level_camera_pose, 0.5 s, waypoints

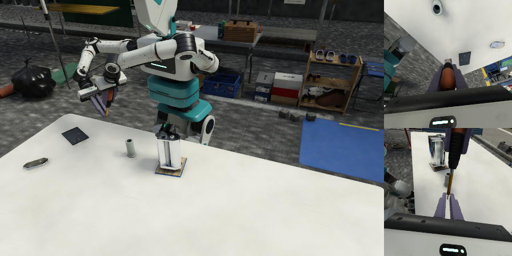R -470 724 1161, 56 60 -58, -72 0 -69, 12. L -416 614 1107, -35 86 36, -73 -2 -68, 29. Base. Camera 887, -1 58 82, 100 2 0
R383681540556560442428500431012 L396654527465586536427498432029 B500500500

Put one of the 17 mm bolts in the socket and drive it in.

R370675549552571452435496424046 L410641517471591530421496438019
